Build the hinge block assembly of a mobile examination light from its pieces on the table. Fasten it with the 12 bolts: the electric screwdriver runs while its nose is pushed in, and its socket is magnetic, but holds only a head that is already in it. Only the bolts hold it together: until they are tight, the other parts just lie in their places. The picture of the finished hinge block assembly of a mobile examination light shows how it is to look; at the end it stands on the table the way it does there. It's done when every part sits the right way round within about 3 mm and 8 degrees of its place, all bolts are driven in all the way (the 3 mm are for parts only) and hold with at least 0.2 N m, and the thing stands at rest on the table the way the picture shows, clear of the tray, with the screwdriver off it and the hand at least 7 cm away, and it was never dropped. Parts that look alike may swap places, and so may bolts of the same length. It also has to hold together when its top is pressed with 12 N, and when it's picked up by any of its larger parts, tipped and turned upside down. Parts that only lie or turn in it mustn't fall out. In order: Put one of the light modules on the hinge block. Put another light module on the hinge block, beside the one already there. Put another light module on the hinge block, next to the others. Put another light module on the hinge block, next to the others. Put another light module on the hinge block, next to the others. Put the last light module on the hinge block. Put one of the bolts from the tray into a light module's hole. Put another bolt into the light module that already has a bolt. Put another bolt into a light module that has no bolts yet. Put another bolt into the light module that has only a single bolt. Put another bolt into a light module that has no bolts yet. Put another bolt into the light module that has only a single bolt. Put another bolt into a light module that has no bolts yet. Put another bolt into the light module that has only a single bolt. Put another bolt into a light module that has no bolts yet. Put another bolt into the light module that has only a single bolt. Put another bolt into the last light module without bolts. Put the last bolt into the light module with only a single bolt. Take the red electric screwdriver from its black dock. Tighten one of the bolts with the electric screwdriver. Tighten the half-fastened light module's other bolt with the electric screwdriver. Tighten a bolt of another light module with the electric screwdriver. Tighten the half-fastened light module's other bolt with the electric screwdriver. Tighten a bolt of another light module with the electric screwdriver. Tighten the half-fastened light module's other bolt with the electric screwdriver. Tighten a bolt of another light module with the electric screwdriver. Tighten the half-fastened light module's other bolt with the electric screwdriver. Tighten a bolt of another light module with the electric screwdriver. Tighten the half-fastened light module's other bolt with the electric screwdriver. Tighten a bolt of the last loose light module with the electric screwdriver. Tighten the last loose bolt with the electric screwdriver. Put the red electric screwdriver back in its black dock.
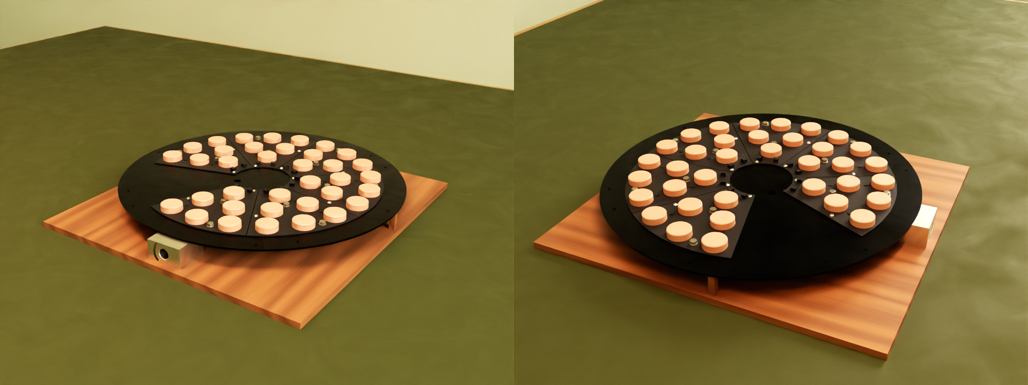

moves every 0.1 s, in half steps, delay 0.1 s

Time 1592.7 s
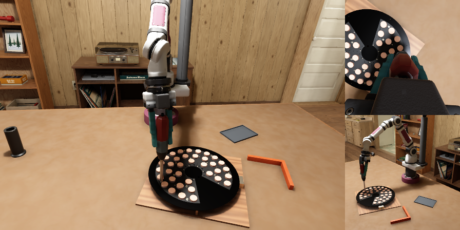C528 R496589373509596475406500467032

hold
hold
hold
hold
hold
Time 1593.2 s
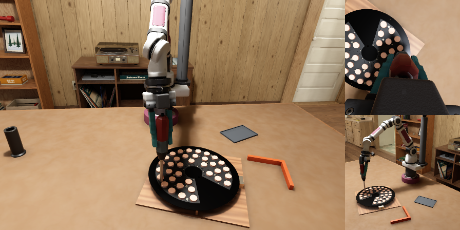C528 R496589373509596475406500467032

R497504501
R497502501
R499498502
R499498502
R497498501
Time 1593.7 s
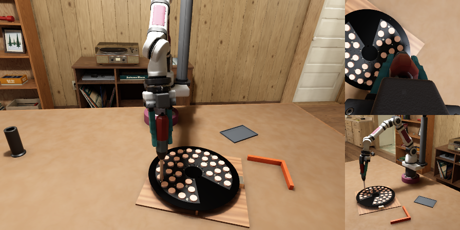C528 R496589373509596475406500467032

R497500501
hold
hold
hold
hold
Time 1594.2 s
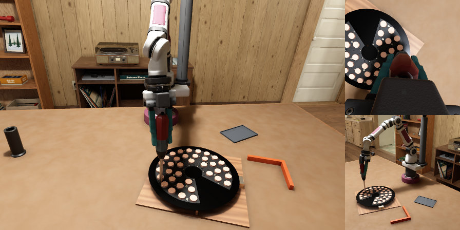C528 R496588373508596475406500466032

hold
hold
hold
R500494500
R500486500
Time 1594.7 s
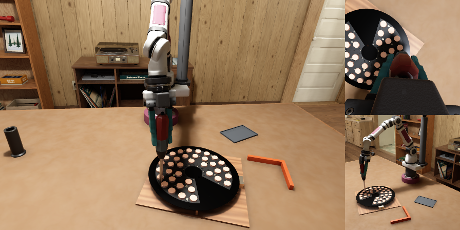C528 R496588373508596475406500466032

R500482496500502500500
R496486490498506499500
R495492491498506499500
hold
hold
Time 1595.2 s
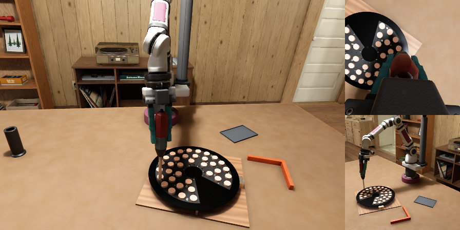C528 R495586372507597475405499469032

hold
hold
hold
hold
hold
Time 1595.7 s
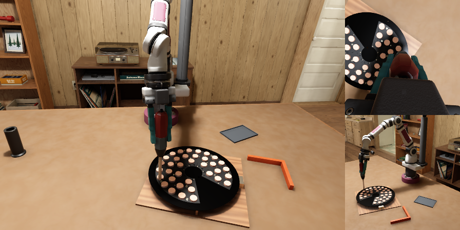C528 R495586372507596475405499469032

hold
hold
hold
hold
hold
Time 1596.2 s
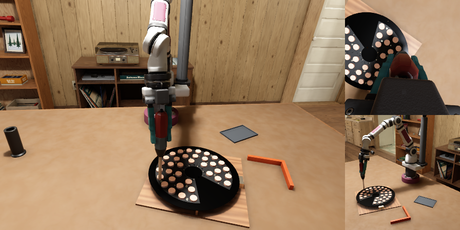C528 R495586372507596475405499469032

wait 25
R501500503
R501504507
R502508510
R502508505
R501508503
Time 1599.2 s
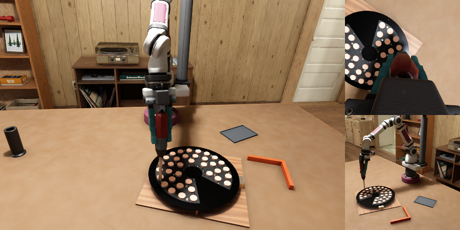C528 R496587373507596474405499469032

R501506503
R499502502
R499502502
R497502503
hold
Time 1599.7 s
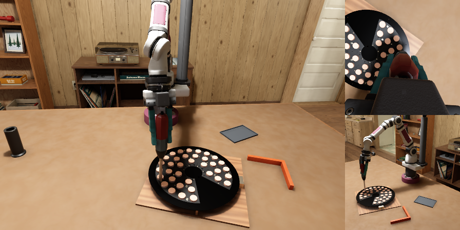C528 R496588373508596474405499469032

hold
hold
R503502499
hold
R503502497
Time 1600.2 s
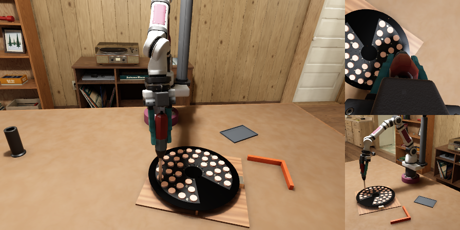C528 R496588374507596474405499469032

R504502495
hold
R500504500
R499506502
R499506502
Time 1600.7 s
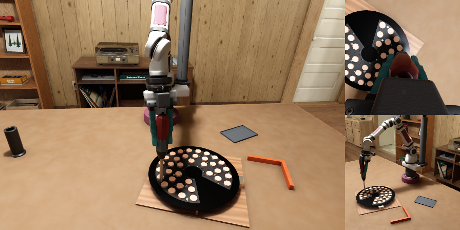C528 R496589373508596474405499469032

R499508502
R499508502
R499508502
hold
R501508503
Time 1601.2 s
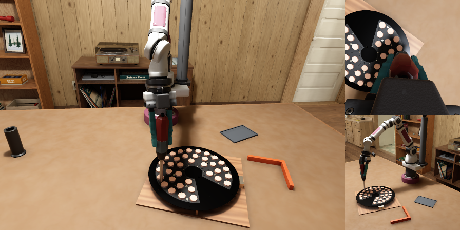C528 R496589373508596474405499469032

hold
hold
hold
R500508500
hold
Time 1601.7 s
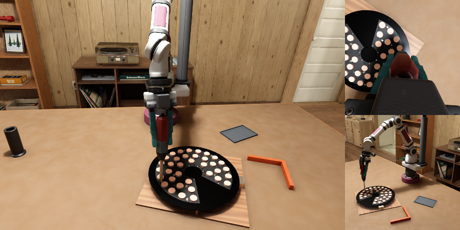C528 R496589373507596474405499469032

R499508502
hold
hold
hold
hold
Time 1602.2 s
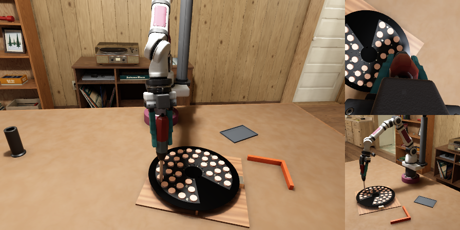C528 R496589373508596474405499469032

R499510502
hold
hold
hold
hold
hold
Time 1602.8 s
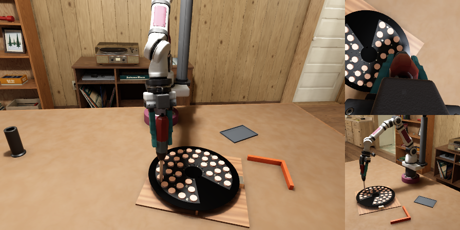C528 R496589373508596474405499469032

hold
R499512502
hold
hold
hold
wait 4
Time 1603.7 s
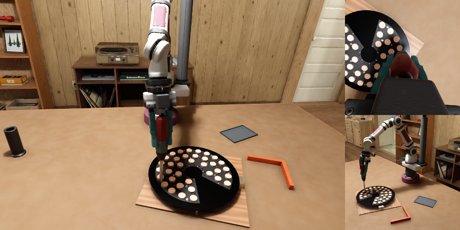C528 R496589373508596474405499469032

hold
hold
hold
hold
hold
hold
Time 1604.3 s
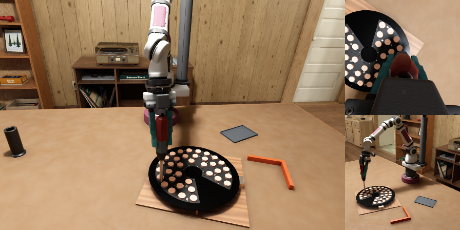C528 R496589373508596474405499469032

R499510502
R499504502504496502500
R499502502504492502500
hold
R499504502
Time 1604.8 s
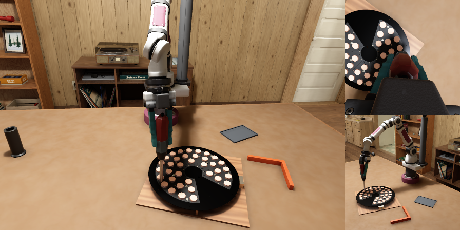C528 R496589373509596474406500467032

hold
hold
hold
hold
hold
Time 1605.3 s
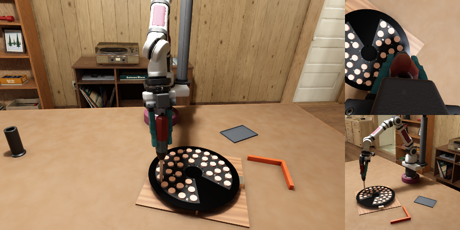C528 R496589373509596474406500466032

hold
R499502502
R499500502
R499498502
R498498504
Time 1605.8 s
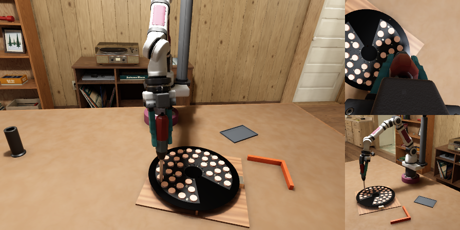C528 R496589373509596474406500466032

hold
R499500502
hold
hold
hold
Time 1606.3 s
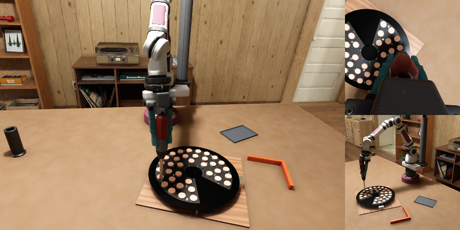C528 R496588373509596475406500466032

R499500502
hold
hold
R500496500
R502488501
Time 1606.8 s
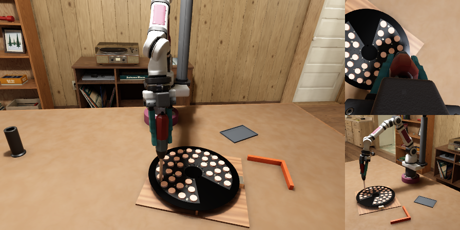C528 R496588373509596475406499466032

R502482496500502500500
R496484490498506499500
R493490486500506500500
R497494492500504500500
R499496497
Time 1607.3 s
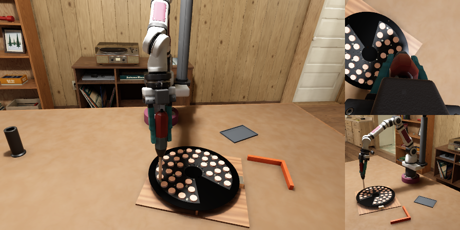C528 R495586371508597475405500469032

R500498500
hold
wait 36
R502502505
R504506512
R504508512
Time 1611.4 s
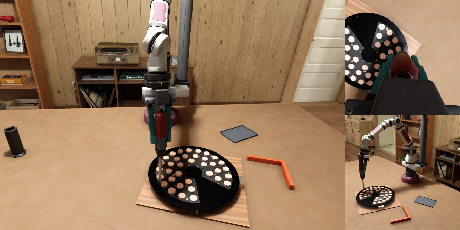C528 R495586371507597475405499470032

R501508509
R500506504
R499504502
R499502502
R498502504
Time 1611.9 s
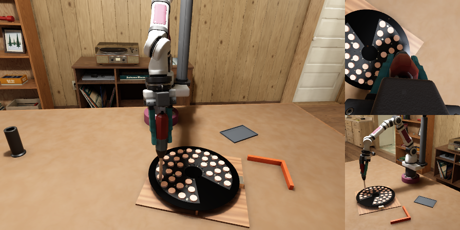C528 R496588373507596475405499470032

R498500504
R497500503
R499500502
R503500499
R503500497
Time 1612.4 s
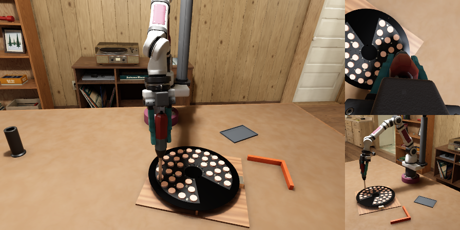C528 R495588374508596475405500470032

R502500494
R502500494500500500500
hold
R500502500
R499504502
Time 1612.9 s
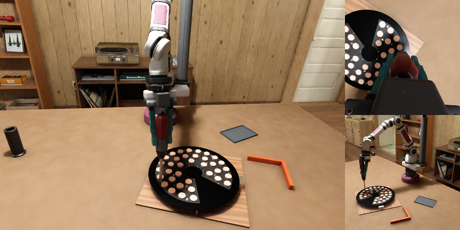C528 R496588373507597475405499470032

R499506502
R499508502
R499508502
R499510502
hold
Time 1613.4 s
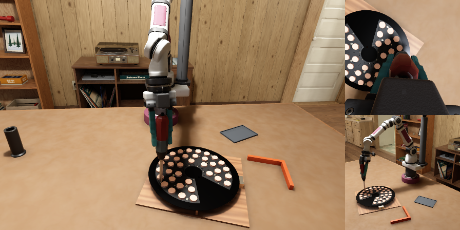C528 R496589373508596474405499470032

hold
hold
hold
R499508502
hold
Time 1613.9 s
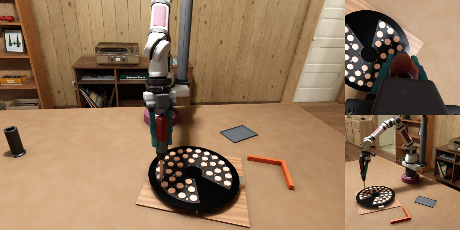C528 R496589373508596474405499470032

R499508502
hold
hold
R499510502
hold
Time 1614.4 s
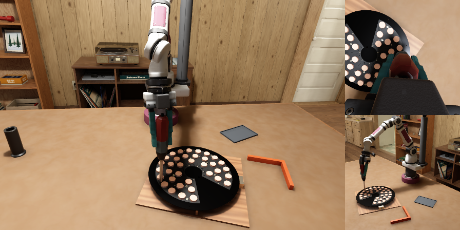C528 R496589373508596474405499470032

hold
hold
hold
hold
R499512502
hold
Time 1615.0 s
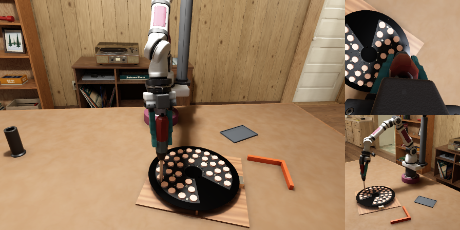C528 R496589373508596474405499470032

hold
hold
hold
hold
hold
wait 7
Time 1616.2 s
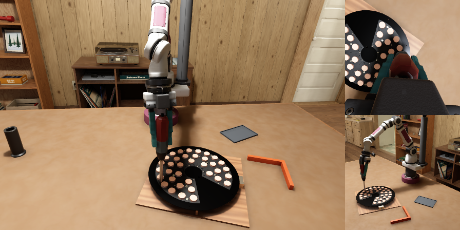C528 R496589373508596474405500470032

hold
hold
hold
hold
hold
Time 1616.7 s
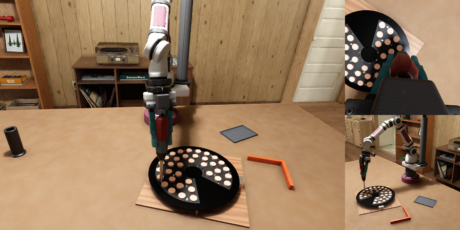C528 R496589373508596474405500470032

R499508502504498502500
R499504502504494502500
R499502502502494501500
hold
hold
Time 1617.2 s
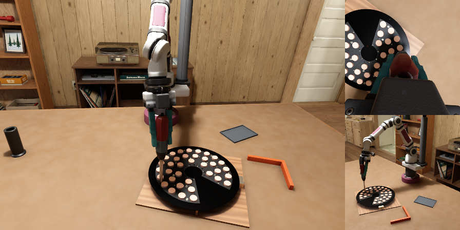C528 R496589373509596474406500467032

hold
hold
hold
hold
hold
R499504502
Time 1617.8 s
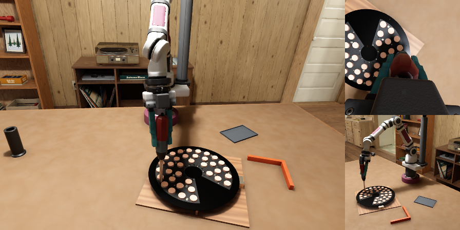C528 R496589373509596474406500467032

R500500500
R500498500
R499498502
R499498502
hold
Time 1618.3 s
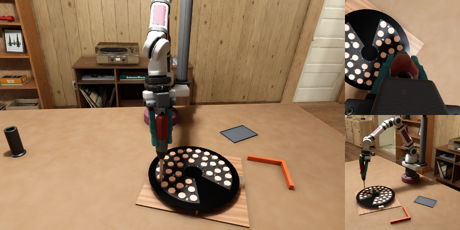C528 R496588373509596474406500467032

R500498500
hold
hold
hold
hold
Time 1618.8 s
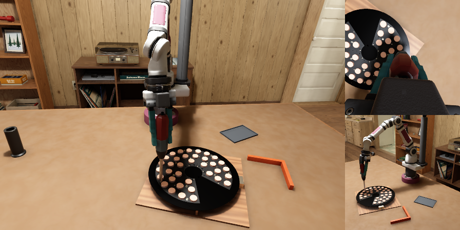C528 R496588373508596475406499467032

hold
hold
hold
hold
hold
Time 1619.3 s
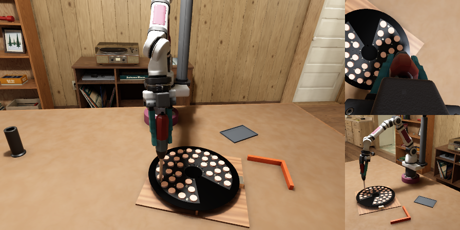C528 R496588373508596475406499467032

hold
hold
hold
hold
hold
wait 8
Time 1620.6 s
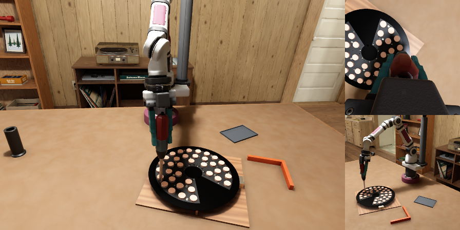C528 R496588373508596475406499467032

hold
hold
hold
hold
hold
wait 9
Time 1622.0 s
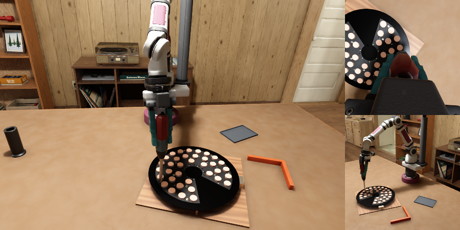C528 R496588373508596475406499467032

hold
hold
hold
hold
hold
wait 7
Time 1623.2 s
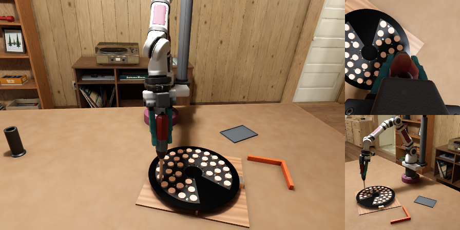C528 R496588373508596475406499467032

hold
hold
hold
hold
hold
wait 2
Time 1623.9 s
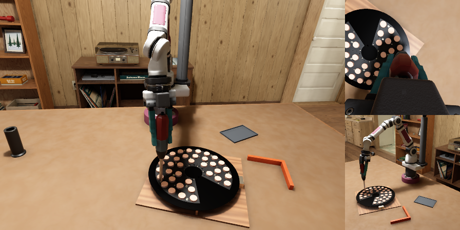C528 R496588373508596475406499467032

hold
hold
hold
hold
hold
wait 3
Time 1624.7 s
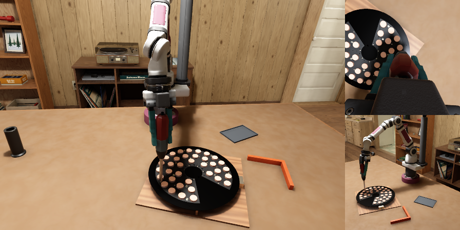C528 R496588373508596475406499467032

hold
hold
hold
hold
hold
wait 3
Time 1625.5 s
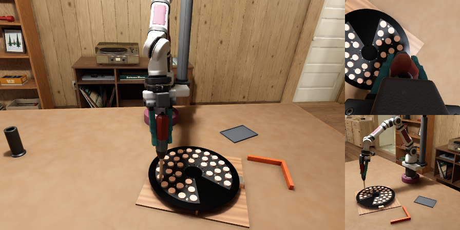C528 R496588373508596475406499467032

hold
hold
hold
hold
hold
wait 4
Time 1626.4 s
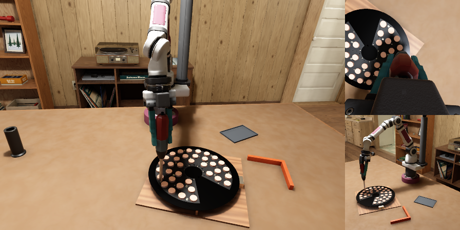C528 R496588373508596475406499467032

hold
hold
hold
hold
hold
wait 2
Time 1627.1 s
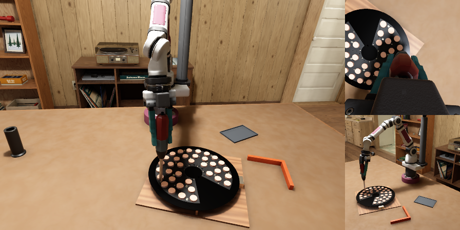C528 R496588373508596475406499467032

hold
hold
hold
hold
hold
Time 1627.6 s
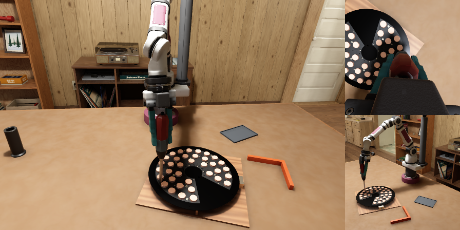C528 R496588373508596475406499467032

hold
hold
hold
hold
hold
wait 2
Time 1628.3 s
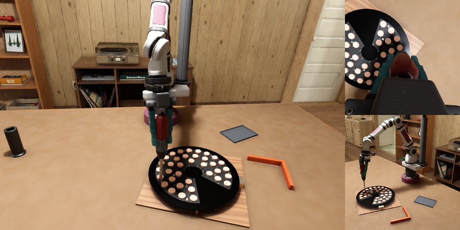C528 R496588373508596475406499467032

hold
hold
hold
hold
hold
